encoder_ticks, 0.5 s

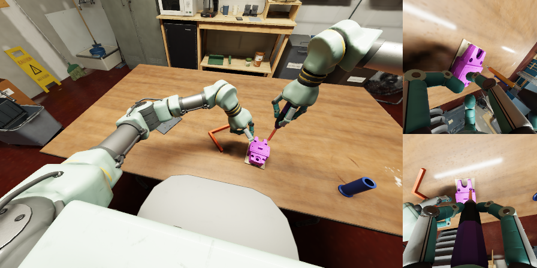R joints 109 38 -102 98 -109 105 -21, 513 -199 208, 1 2 -100, -70 -72 -2, 26, tips 0 -20 144, 17 12 144, -19 12 144. L joints 70 14 -72 90 -120 79 6, 505 -114 97, 0 -61 -80, 76 -52 39, 9, tips 0 0 147, 17 -9 108, -16 -9 108. Torso joints 290. Base. Camera 102 15 559, 61 14 -78, 22 -98 0
3291,2485,887,3160,810,3243,1805,26,0,-20,144,17,12,144,-19,12,144,2843,2210,1231,3073,685,2949,2119,9,0,0,147,17,-9,108,-16,-9,108,290,0,0,2048

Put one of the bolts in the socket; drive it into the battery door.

3285,2487,886,3166,807,3238,1810,11,-2,-4,136,-12,2,126,15,-5,119,2843,2210,1231,3074,685,2950,2120,10,0,0,147,17,-10,108,-16,-9,108,290,0,0,2048
